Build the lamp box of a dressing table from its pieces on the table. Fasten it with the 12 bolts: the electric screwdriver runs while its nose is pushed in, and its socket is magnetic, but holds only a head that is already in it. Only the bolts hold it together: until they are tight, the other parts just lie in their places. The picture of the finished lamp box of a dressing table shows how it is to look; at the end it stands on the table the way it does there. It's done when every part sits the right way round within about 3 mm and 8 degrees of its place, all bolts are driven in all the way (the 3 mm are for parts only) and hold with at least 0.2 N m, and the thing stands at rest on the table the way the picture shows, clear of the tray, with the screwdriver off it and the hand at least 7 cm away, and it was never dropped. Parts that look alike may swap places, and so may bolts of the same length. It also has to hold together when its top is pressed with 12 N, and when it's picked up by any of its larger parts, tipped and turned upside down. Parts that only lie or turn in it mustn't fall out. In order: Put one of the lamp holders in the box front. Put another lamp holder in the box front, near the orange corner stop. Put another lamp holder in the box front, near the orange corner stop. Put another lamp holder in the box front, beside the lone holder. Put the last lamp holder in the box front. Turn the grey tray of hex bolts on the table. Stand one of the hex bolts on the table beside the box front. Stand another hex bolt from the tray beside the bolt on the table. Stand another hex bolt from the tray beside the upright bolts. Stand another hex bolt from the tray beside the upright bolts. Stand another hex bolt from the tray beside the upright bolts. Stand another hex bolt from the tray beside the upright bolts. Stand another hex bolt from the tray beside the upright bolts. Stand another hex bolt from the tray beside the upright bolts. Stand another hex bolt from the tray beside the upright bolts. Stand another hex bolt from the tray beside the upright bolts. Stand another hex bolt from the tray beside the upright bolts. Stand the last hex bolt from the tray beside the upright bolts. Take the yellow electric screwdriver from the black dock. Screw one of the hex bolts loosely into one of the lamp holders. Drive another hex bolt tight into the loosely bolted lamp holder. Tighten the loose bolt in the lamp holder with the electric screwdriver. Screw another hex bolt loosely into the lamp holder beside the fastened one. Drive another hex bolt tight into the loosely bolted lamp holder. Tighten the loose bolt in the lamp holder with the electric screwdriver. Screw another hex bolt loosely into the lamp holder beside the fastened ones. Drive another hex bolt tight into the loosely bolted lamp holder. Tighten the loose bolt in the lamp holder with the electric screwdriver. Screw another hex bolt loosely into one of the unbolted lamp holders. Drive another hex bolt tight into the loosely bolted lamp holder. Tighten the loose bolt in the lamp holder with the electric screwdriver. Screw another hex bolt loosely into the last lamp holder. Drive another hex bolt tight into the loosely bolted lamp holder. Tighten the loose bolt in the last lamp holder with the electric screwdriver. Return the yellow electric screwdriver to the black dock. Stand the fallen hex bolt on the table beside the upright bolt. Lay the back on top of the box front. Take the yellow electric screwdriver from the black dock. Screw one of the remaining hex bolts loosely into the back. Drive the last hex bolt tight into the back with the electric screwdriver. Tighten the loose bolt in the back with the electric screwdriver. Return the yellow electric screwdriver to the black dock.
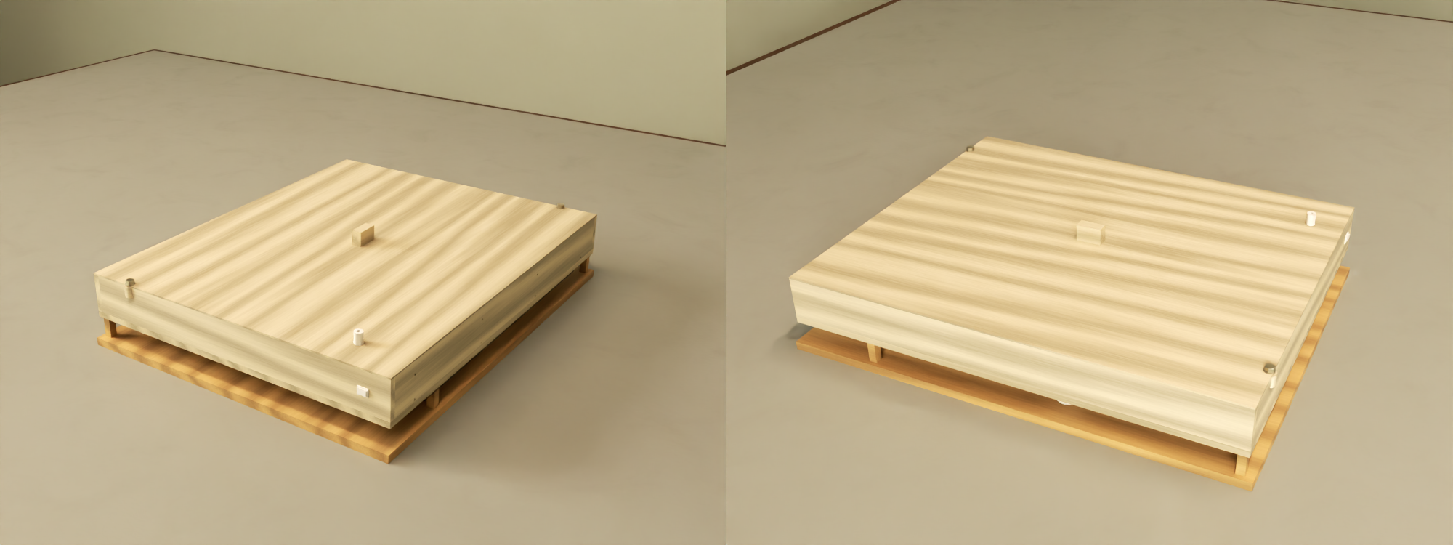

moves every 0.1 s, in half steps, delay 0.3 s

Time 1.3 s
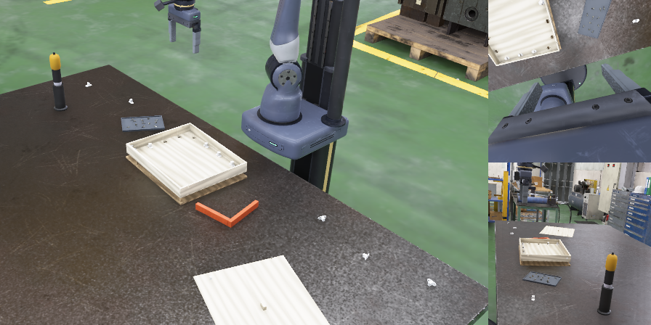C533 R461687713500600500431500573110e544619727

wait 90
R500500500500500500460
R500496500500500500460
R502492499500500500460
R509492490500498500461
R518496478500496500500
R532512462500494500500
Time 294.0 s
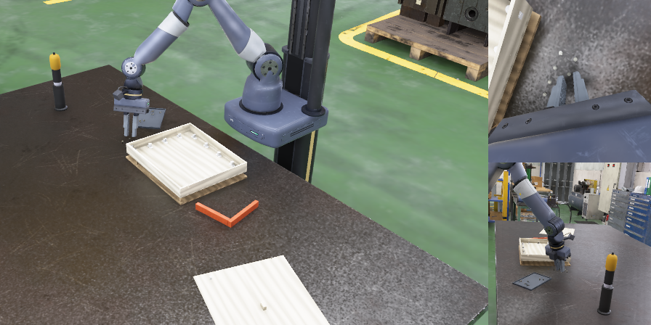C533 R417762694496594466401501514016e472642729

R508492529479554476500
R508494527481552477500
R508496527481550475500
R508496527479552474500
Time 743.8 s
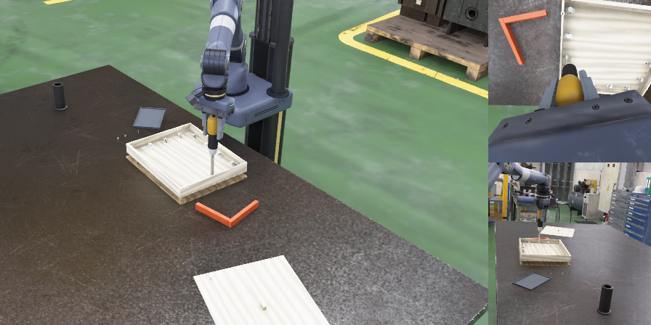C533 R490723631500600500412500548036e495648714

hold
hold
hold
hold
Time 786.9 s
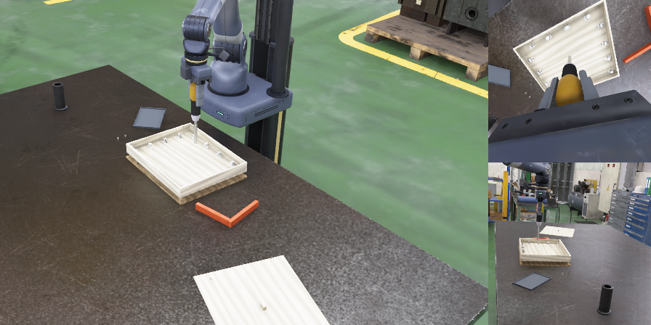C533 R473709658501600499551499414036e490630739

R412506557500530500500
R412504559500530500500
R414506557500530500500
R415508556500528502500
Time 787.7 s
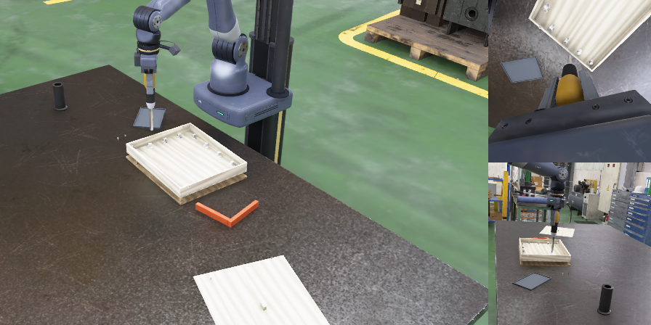C533 R435713683500600499507499400036e479627750

R451530531500516500500
R471526520500510502500
R485522513
R494516507500502500500
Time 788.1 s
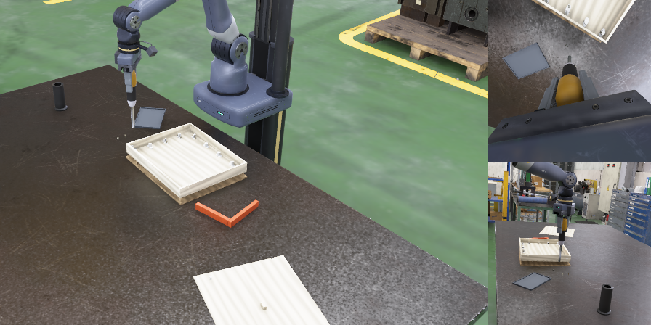C533 R419719693500600500487500401036e472628751

R498510501
R500504500
hold
hold
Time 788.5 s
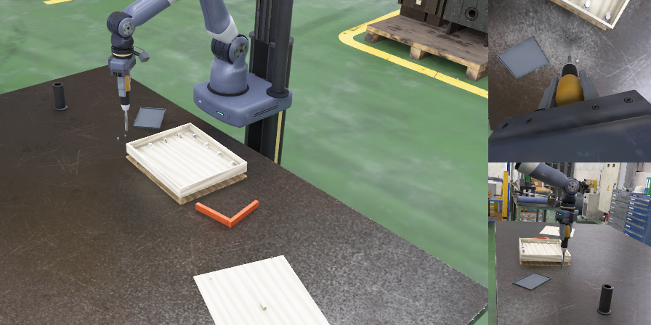C533 R414724696500600500482500402036e469630750

hold
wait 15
R497500503
R494502507
R492504506
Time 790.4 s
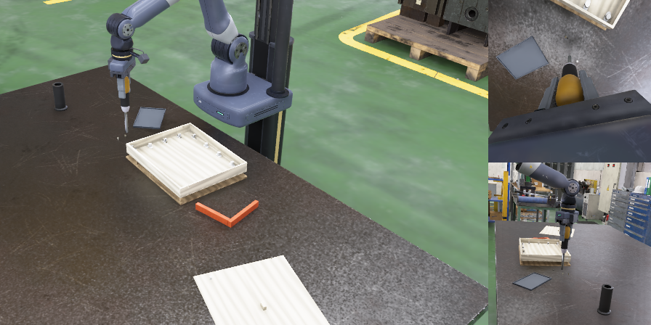C533 R414725696500600500482500402036e468630750

R492504506
R495504503
R498502501
R500502502
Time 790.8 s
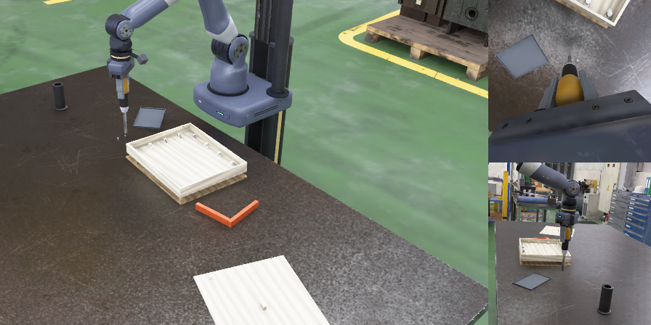C533 R413726696500600500482500402036e467630750

R501502502
R501500502
hold
hold
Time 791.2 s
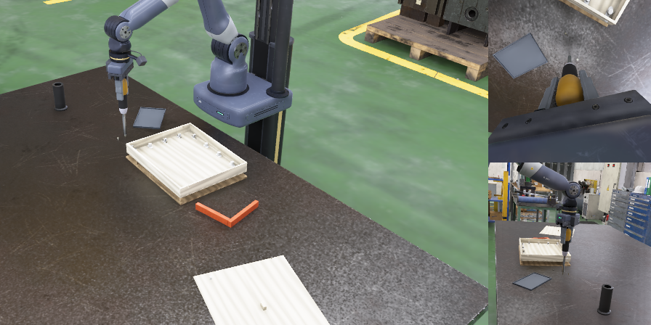C533 R412728697500600500482500402036e467631749

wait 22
R501502502
R501508504
R500506502500510500500
R501500502500524500500
R502500500500544500500
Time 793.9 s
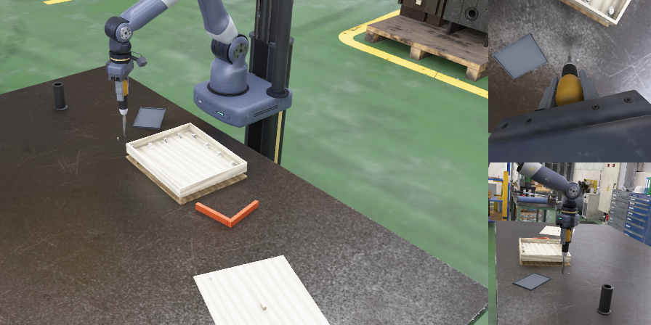C533 R412729697500600500482500402036e466631749

R502500500500564500500
R500500500500574500500
R500500500500580500500
R500500502500582500500
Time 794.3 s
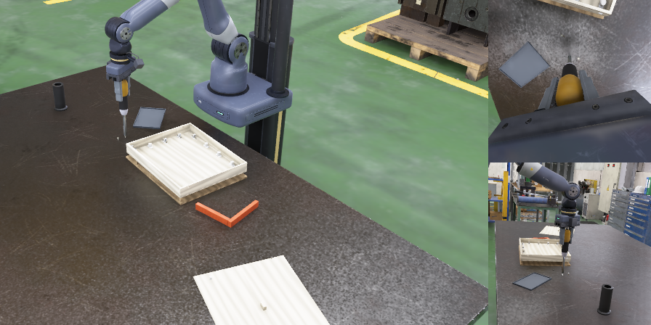C533 R412729697500600500459500409036e466631749

R500500502500584500500
R500500502500586500500
R500500500500588500500
R500500500500586500500
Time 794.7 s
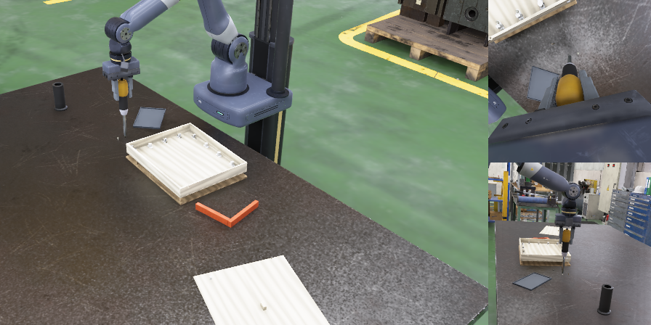C533 R412729697500600500414500449036e466631749

R500500500500586500500
R500500502500586500500
R500500502500586500500
R500500502500582500500
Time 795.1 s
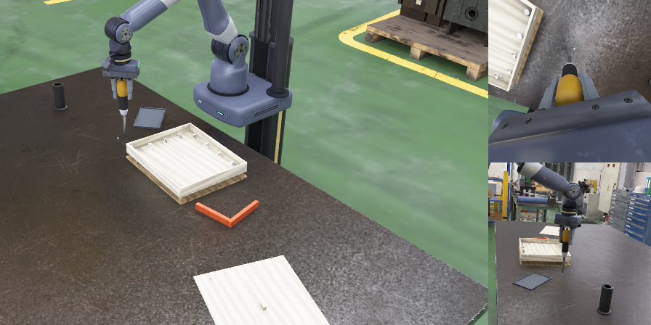C533 R412729696500600500401500512036e466631749

R500500502500582500500
R501500502500578500500
R501500502500574500500
R501502502500554500500
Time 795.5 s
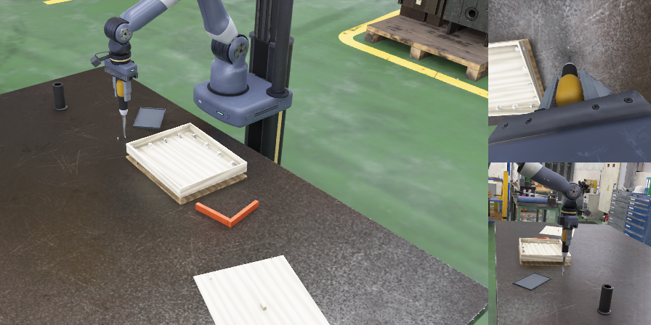C533 R412729696500600500428500569036e466631749

R500504502500524500500
hold
hold
hold
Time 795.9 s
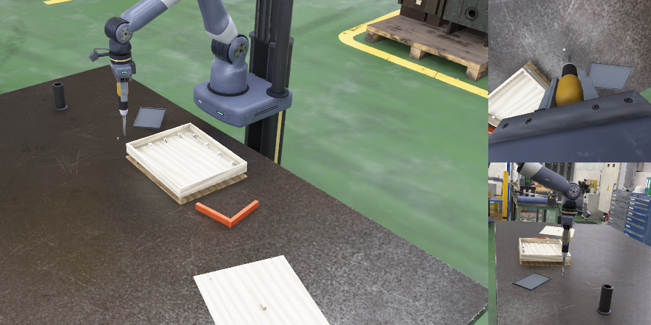C533 R412729697500600500466500594036e466631749

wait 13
R501502502500496500500
R501502502500484500500
R500500502500468500500
R500500502500446498500
R500498502500430500500
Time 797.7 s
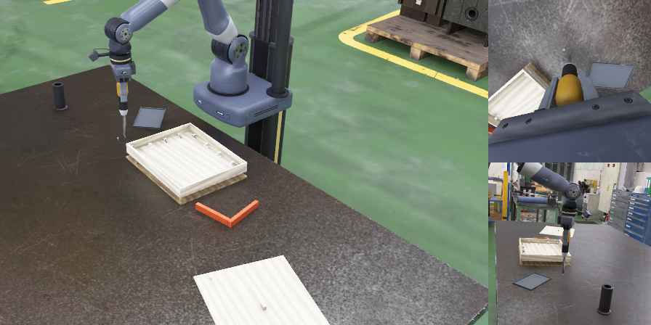C533 R412729697500600500466500594036e466631749

R501498502500422502500
R502498500500418502500
R500498500500416500500
R500498500500416500500
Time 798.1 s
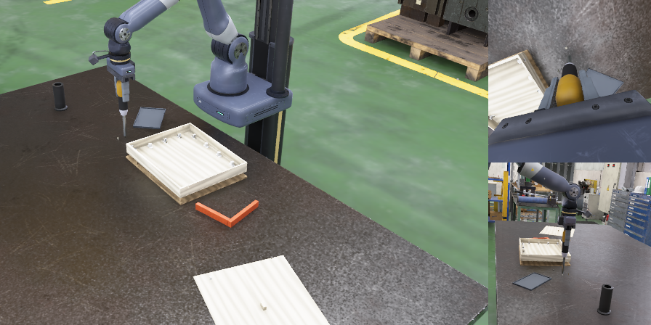C533 R412729697500600500435500576036e466631749

R501498502500414500500
R501498502500414500500
R501498502500412500500
R501498502500412500500
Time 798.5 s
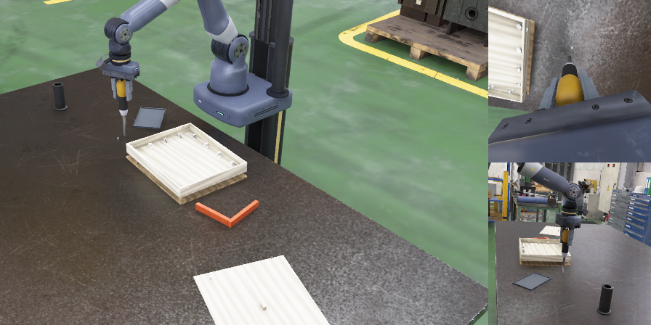C533 R412729696500600500402500522036e466631749

R501498502500414500500
R501498502500416500500
R501498502500416500500
R501498502500418500500
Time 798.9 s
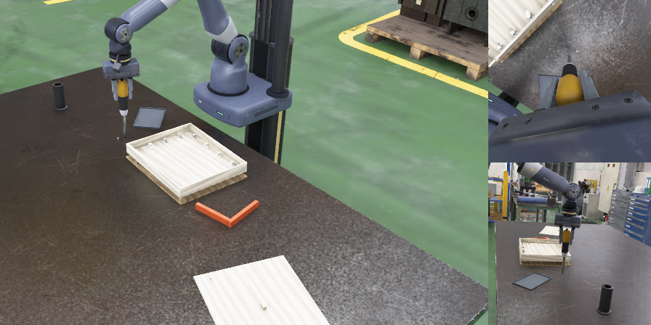C533 R412729697500600500409500458036e466631749

R500498502500422500500
R500498502500432500500
R500500502498458501500
hold
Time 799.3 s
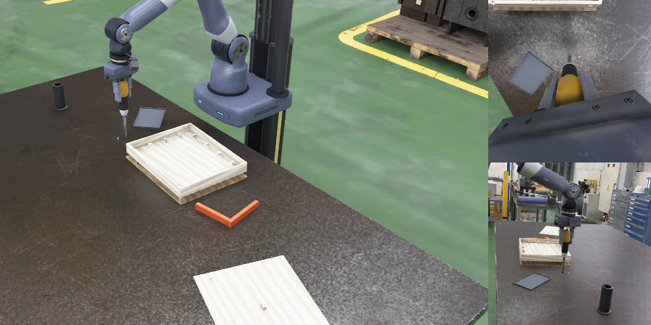C533 R412729697500600500451500413036e466631749

hold
R500500500500500500500
hold
hold
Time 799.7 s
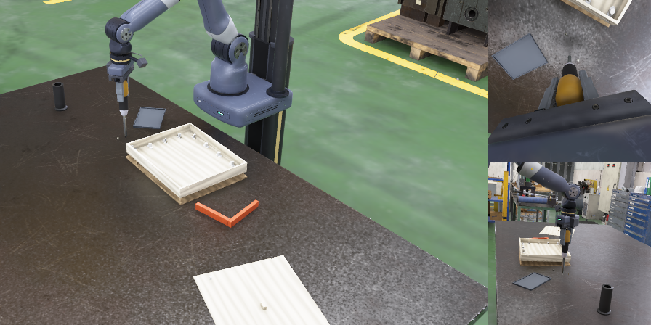C533 R412729697500600500482500402036e466631749

hold
hold
hold
hold
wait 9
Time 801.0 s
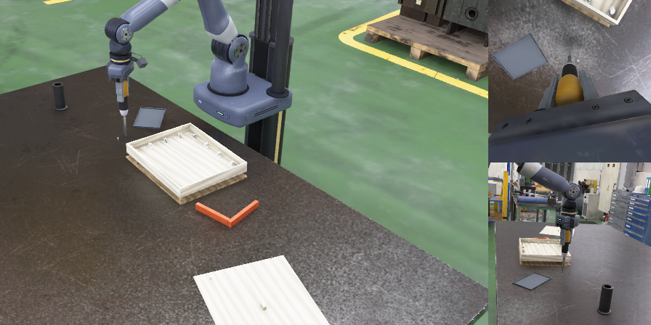C533 R412729697500600500482500402036e466631749

R500498502
R500494502
R501484502
R502470500
R512452493500496500500
R526440486500492500500
R548438470500486500500
R570444457500478500500
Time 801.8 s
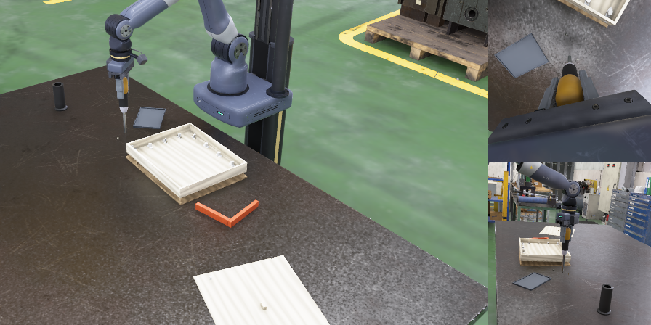C533 R413725697500600500483500402036e467631750

R583456448500472500500
R589466447498470500500
R589474447498470500500
R587480447500472500500
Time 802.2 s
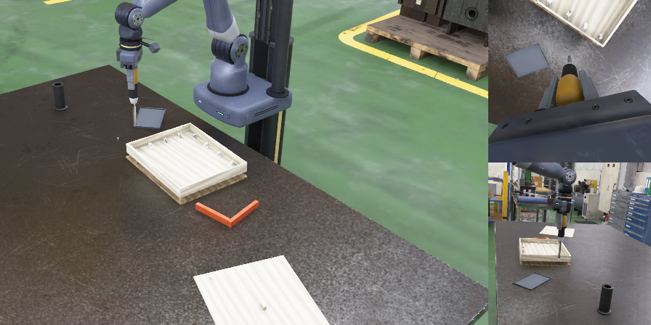C533 R425713689500600500496500400036e474628751

R590484443500470500500
R590484443500470500500
R589486445499470498500
R589488445499470498500
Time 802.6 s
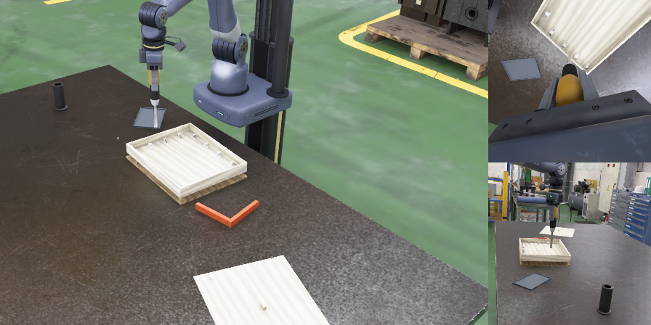C533 R444708676499600500518500402036e481626749

R587488445500470500500
R588488443500472500500
R589490445498472500500
R589492445498470500500
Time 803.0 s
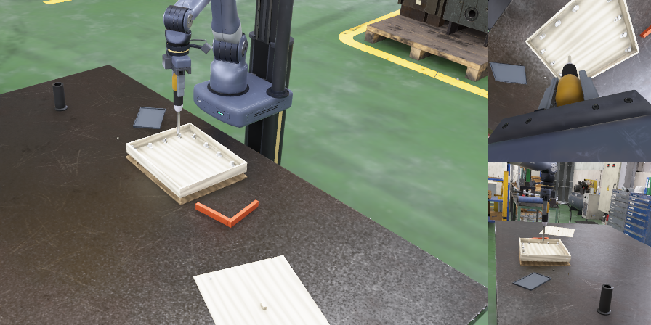C533 R464706664500600500540500408036e487628744

R589496445500470500500
R587504445500470498500
R584516448499472498500
R577528453498474500500
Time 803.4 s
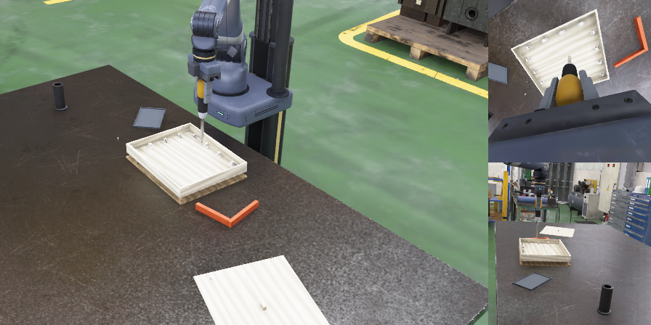C533 R483704651499600500560500420036e493631735

R553538468498482500500
R528544484498490500500
R509536496
R502528500
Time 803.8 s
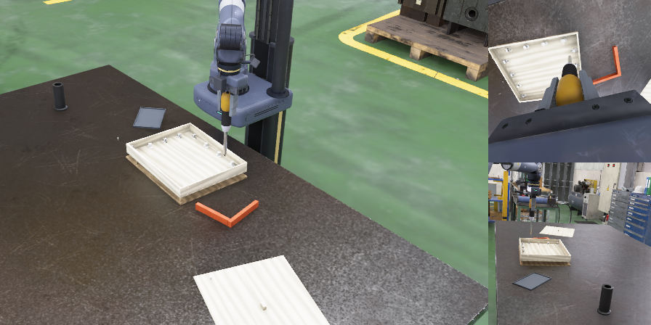C533 R501709639500600500575500434036e499638724

R498516501
R497506503
R499500504
hold
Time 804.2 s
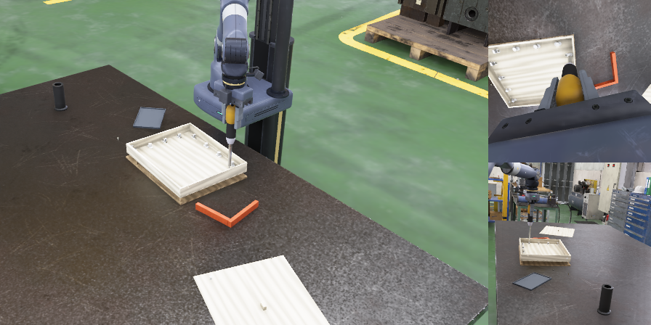C533 R503718638500600499576500435036e501641721

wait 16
R502500500
R505504497
R505506495
R505504497
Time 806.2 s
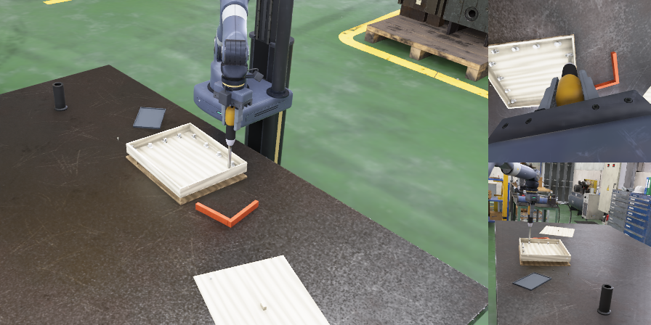C533 R503718638500600499576500435036e500641721

R502504500
R500504502
R499502504
hold
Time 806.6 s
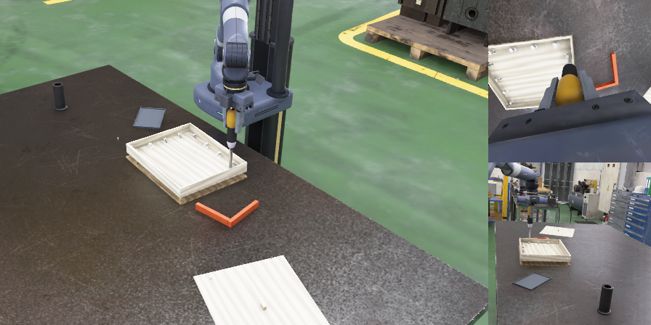C533 R504720637500600500576500435036e501642720

hold
R500496502
hold
hold
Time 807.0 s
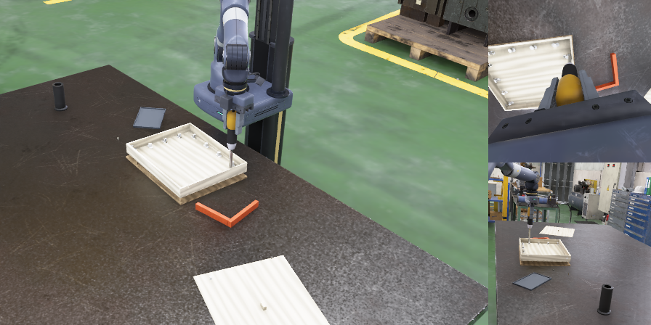C533 R504721637500600499576500435036e501642720

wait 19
R500498502
R500504500
R502508500
hold
R499500504
hold
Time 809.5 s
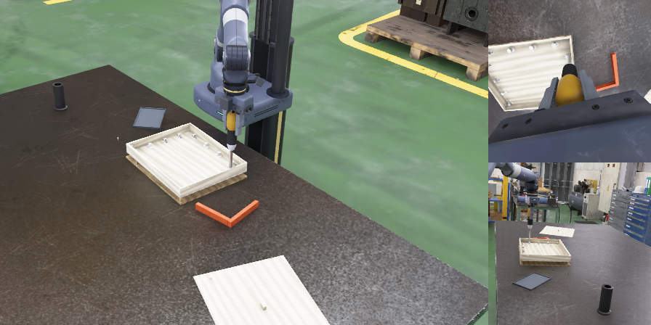C533 R504722636500600499576500435036e501642719

hold
hold
hold
hold
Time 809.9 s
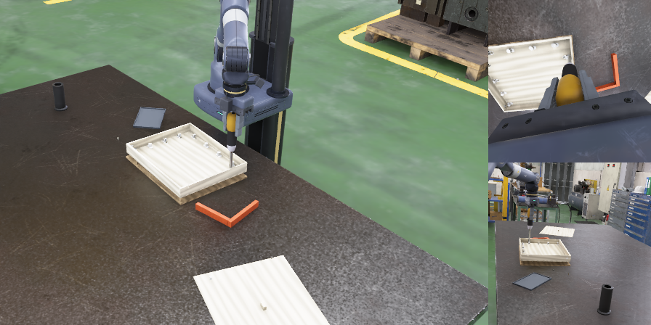C533 R504723637500600499576500435036e501643719

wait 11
R501500502
R501504502
R501504504
R499500504
hold
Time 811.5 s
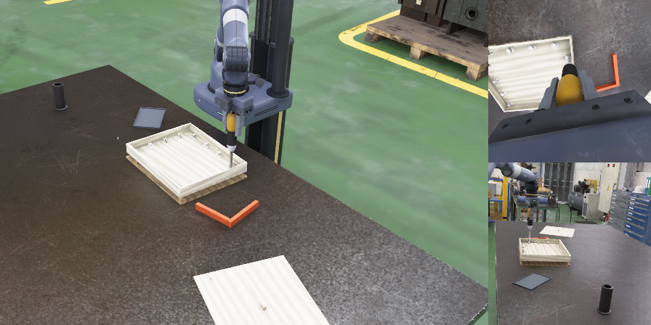C533 R504723637500600499576500435036e501643719

R500502502502500499500
R500504502
R499508504
R499508504
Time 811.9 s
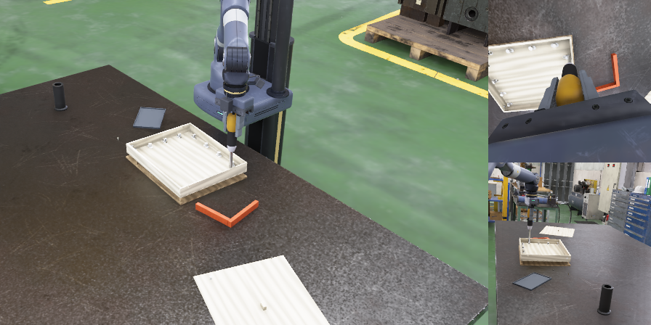C533 R504723637500600499576499435036e501642719

hold
hold
hold
hold
